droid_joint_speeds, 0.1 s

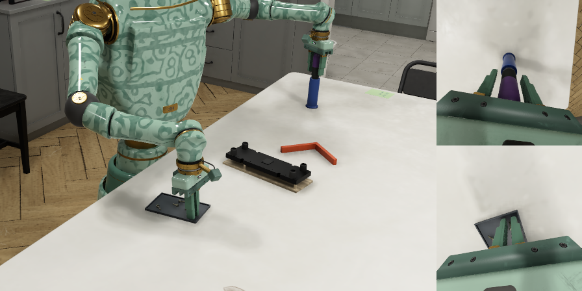R joints 64 36 -64 78 90 -99 47, 570 -249 16, 8 3 -100, 33 -94 0, 10. L joints 122 121 -107 103 118 -116 -77, 228 632 147, 0 0 -100, -99 17 0, 50. Torso joints 280. Base. Camera 1615 -1150 851, -66 62 -42, 67 74 5

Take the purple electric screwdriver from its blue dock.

[0.01, -0.01, -0.01, -0.02, 0.01, -0.02, 0.01, 1.00, 0.00, 0.01, -0.02, -0.02, -0.01, 0.01, -0.04, 0.91, 0.000, 0.000, 0.000, 0.00]
